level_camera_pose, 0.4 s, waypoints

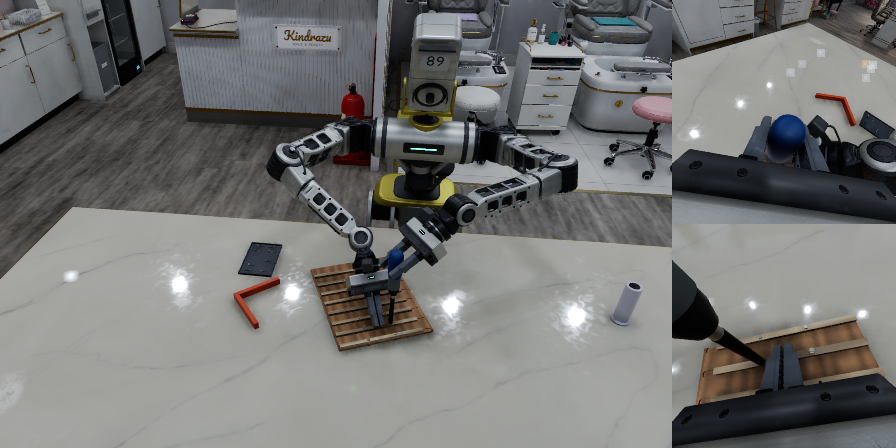R 106 908 903, 19 68 -71, -96 0 -27, 2. L 125 740 903, -77 53 -36, -42 0 91, 34. Base. Camera 940, 0 57 82, 100 0 0
R527727476519568429404500473002 L531685476423553464458500591034 B500500500

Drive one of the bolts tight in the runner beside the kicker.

R526728476519568430404500474006 L531686476423553464458500591000
